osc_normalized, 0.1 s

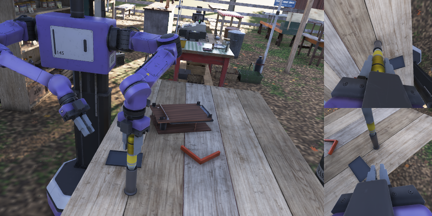R 490 195 169, 38 65 -66, 86 -50 0, 14. L 591 380 195, 1 0 -100, -48 -88 0, 34. Base. Camera 1254 483 685, -89 -3 -45, -8 99 10

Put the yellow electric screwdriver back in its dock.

[0.000, 0.000, 0.000, 0.000, 0.000, 0.000, 0.71, 0.000, 0.000, 0.000, 0.000, 0.000, 0.000, 0.99, 0.000, 0.000, 0.000]
